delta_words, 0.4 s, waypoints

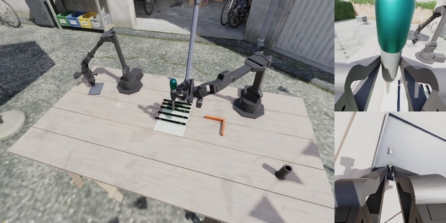R -649 908 1174, 1 100 0, 42 0 -91, 10. L 12 593 685, -95 26 16, 17 -1 99, 29. Camera 1683, -2 73 68, 100 3 0

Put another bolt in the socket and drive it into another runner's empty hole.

R left 1 tipaway 0 close 10 L tipaway 0 close 10
